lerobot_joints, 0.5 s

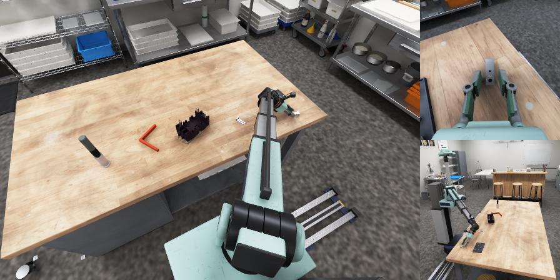R joints 42 71 168 173 -58 -67 -83, 540 -669 22, -35 -73 -59, -90 43 0, 34. Torso joints 680. Base. Camera 20 138 899, 52 -25 -82, -44 -90 0
{"j1.pos": 41.5, "j2.pos": 71.4, "j3.pos": 168.5, "j4.pos": 173.1, "j5.pos": -57.9, "j6.pos": -66.5, "j7.pos": -83.5, "grip.pos": 35, "t1.pos": 680.0, "forward.pos": 0.0, "left.pos": 0.0, "turn_left.pos": 0.0}

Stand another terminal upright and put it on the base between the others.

{"j1.pos": 41.5, "j2.pos": 71.2, "j3.pos": 169.1, "j4.pos": 173.7, "j5.pos": -58.0, "j6.pos": -66.3, "j7.pos": -83.3, "grip.pos": 35, "t1.pos": 679.9, "forward.pos": 0.0, "left.pos": 0.0, "turn_left.pos": 0.0}
